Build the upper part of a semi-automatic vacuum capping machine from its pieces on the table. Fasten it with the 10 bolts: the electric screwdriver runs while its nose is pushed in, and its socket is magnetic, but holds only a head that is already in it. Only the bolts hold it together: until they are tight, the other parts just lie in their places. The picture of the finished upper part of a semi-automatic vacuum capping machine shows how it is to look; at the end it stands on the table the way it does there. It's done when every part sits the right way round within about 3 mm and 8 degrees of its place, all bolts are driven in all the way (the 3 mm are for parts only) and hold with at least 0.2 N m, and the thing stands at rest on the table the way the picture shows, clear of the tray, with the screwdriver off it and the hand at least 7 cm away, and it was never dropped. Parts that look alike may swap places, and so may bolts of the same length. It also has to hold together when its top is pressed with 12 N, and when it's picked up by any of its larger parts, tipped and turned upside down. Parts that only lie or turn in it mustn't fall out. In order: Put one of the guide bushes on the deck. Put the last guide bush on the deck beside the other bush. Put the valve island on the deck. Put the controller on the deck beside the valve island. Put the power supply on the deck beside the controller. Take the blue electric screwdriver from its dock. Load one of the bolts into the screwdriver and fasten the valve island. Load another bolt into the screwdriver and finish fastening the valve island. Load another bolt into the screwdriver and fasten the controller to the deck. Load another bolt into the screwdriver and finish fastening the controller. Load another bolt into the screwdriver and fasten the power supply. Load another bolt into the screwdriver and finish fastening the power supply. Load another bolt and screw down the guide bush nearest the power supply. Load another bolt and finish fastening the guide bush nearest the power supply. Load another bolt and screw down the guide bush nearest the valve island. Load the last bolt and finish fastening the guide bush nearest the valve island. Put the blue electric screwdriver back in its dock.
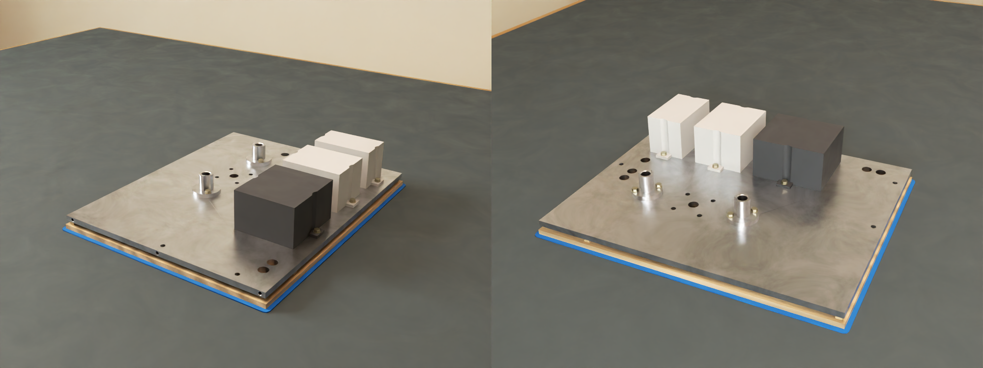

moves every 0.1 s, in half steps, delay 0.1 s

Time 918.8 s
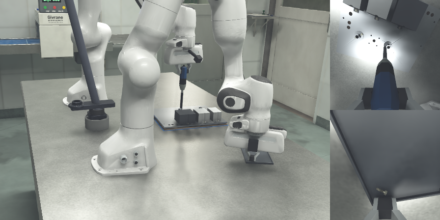C519 R580646549500600500596500471000e527499555 L524599668500600494420496440030e431485707

R504500514 L500506500
R504500514 L498510501
R503500511 L498510499
R503500511 L498510499
R505500512 L500510500
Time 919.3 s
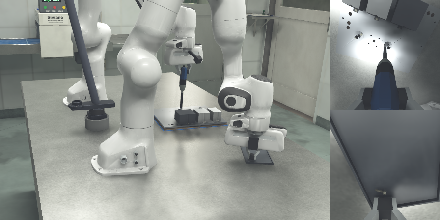C519 R581646552500600500596500471000e527499557 L524599668499600494420496440030e431485707

R505498512
R504496509500500500514
R502488507500500500510
R499480502
R499474496 L498508501
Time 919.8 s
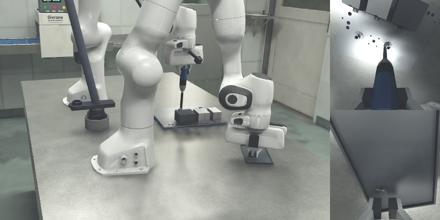C519 R582644555500600500596500471010e526498558 L524599668499600494420496440030e431485706

R498472493
R497476495
R499484498
hold
hold
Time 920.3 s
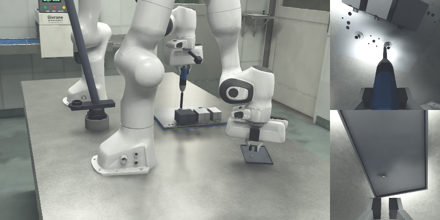C519 R582638554500600500596500471010e520494557 L524600668499600494420496440030e431485707

hold
hold
hold
L500508500
hold
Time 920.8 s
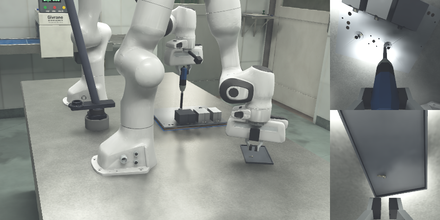C519 R582639554500600500596500471010e520494557 L524600668499600494420496440030e431485707

hold
L498508501
hold
hold
hold
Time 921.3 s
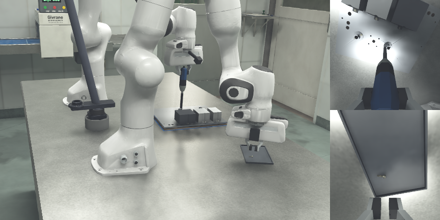C519 R582639554500600500596500471010e520494557 L524600668499600494420496440030e432485706

L500508500
hold
hold
L498508501
hold
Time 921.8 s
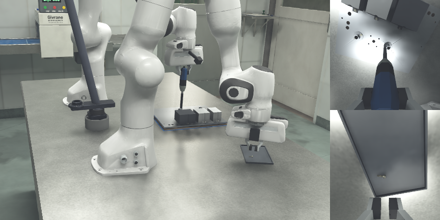C519 R582639554500600500596500471010e520494557 L524600668499600494420496440030e432485706

hold
hold
hold
hold
hold
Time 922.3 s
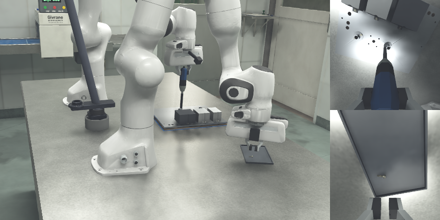C519 R582639554500600500596500471010e520494557 L524600668499600494420496440030e432485706

hold
L500508500
hold
hold
hold
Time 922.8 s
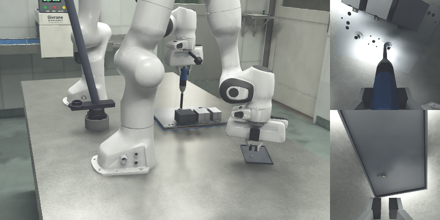C519 R582639554500600500596500471010e520494557 L524600668499600494420496440030e432485706

hold
hold
hold
hold
hold
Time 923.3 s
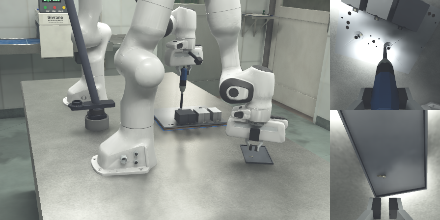C519 R582639554500600500596500471010e520494557 L524600668499600494420496440030e432485706

hold
hold
hold
hold
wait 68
R500498500500498500500
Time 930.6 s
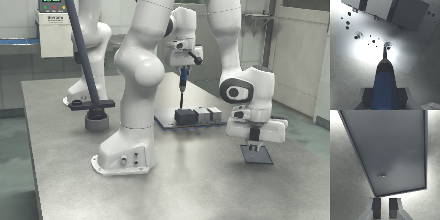C519 R582639554500600500596500471010e520494557 L524600668499600494420496440030e432485706

R500498500500496500503
R500498500500486500500
R500498500500472500500
R499498502500450500500
R499498504500432500500
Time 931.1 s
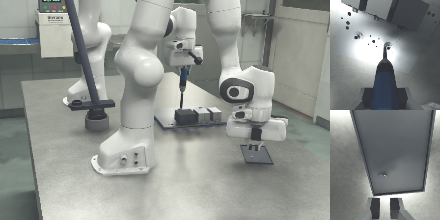C519 R582638554500600500599500487013e519494556 L524600668499600494420496440030e432485706

R499500502500424500500
R499500502500420500500
R499502502500418500500
R499500504500418500500
R499500504500420500500
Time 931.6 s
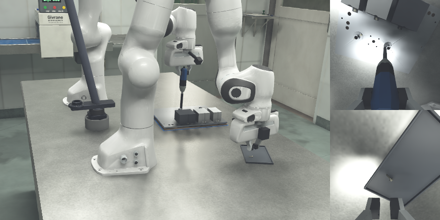C519 R582638555500600500581500558013e520494553 L524600668499600494420496440030e432485706

R499500502500420500500
R499502502500418500500
R499502502500418500500
R499500502500418500500
R499500502500420500500
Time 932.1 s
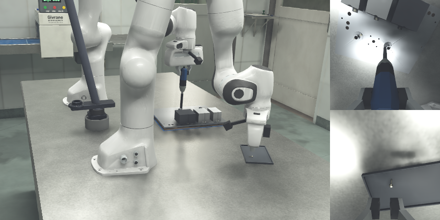C519 R582638555500600500516500599013e520494549 L524600668499600494420496440030e432485706

R499500502500420500500
R499502502500418500500
R499502502500418500500
R499502504500420500500
R499500504502420501500
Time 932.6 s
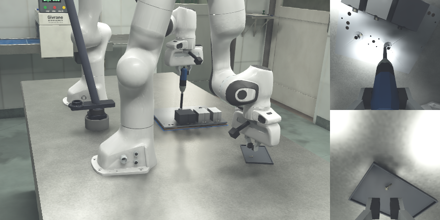C519 R581638556500600499442501581013e521494545 L524600668499600494420496440030e432485706

R499500502502418501500
R499500502500418500500
R499502502500420500500
R501502502500420500500
R501502502500418500500
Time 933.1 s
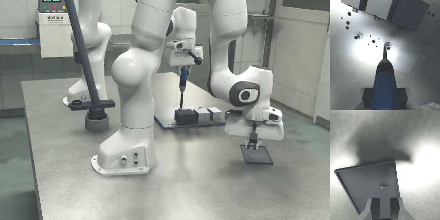C519 R581639557500600500401500517013e521494541 L524600668499600494420496440030e432485706

R501500502500418500500
R499500502500420500500e501504473
R499500502500420500500
R499502502502418501500
R499502502502418501500
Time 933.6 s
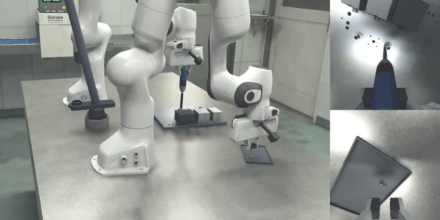C519 R581639558500600500419500442013e522495535 L524600668499600494420496440030e432485706

R499504502500422500500
R499508504500434500500
R499514502499446502500
R500520500500466500500
R500524500500486500500
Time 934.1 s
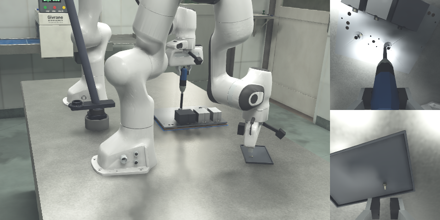C519 R581641558500600500470500405013e524497530 L524600668499600494420496440030e432485706

R500518500500496500500
R499510502
R500504500
hold
hold
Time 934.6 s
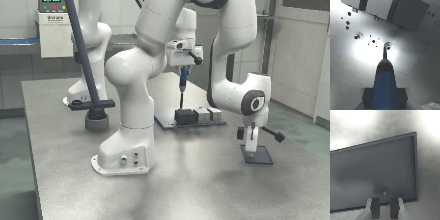C519 R581644559500600500473500404013e527500529 L524600668499600494420496440030e432485706

hold
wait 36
R500502500500502500500
R500504500
R500506500500504500500
R500506500
